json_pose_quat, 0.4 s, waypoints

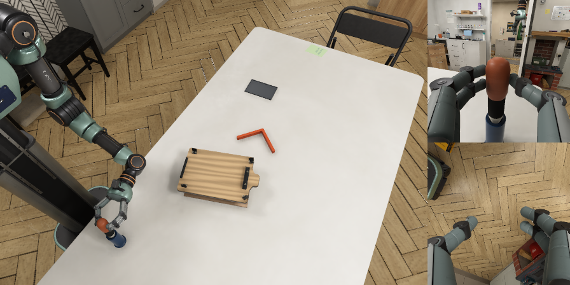R 408 -657 266, 2 -4 -100, 63 -77 5, 62, tips 0 -40 145, 12 39 147, -12 39 146. L 403 -16 180, 23 -97 4, -97 -23 1, 28, tips 0 21 145, 12 -24 146, -12 -24 147. Base. Camera 909 -64 1088, -32 46 -83, 86 51 -5
{"right": {"position": [0.408, -0.657, 0.266], "rotation": [0.023, 0.942, 0.336, 0.004], "gripper": 0.062, "thumb": [0.000, -0.040, 0.145], "index": [0.012, 0.039, 0.147], "middle": [-0.012, 0.039, 0.146]}, "left": {"position": [0.403, -0.016, 0.180], "rotation": [0.448, 0.545, -0.427, 0.566], "gripper": 0.028, "thumb": [0.000, 0.021, 0.145], "index": [0.012, -0.024, 0.146], "middle": [-0.012, -0.024, 0.147]}, "base": [0.000, 0.000, 0.000]}

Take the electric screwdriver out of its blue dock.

{"right": {"position": [0.407, -0.657, 0.266]}, "left": {"position": [0.404, -0.016, 0.232], "rotation": [0.448, 0.544, -0.426, 0.567], "gripper": 0.013, "thumb": [0.000, -0.011, 0.128], "index": [0.012, 0.004, 0.135], "middle": [-0.012, 0.005, 0.135]}}
